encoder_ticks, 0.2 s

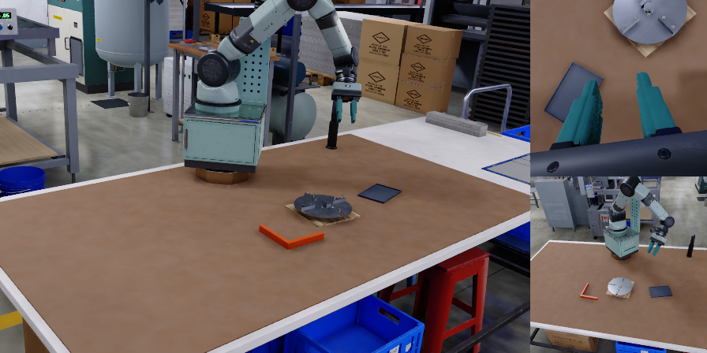R joints -75 39 40 113 -66 72 -32, 17 410 250, 61 7 -79, 12 -99 1, 36. Camera 1976 261 739, -94 -5 -35, -8 99 7
1198,2488,2509,3337,1293,2863,1686,36

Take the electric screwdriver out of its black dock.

1183,2484,2536,3348,1265,2832,1641,43
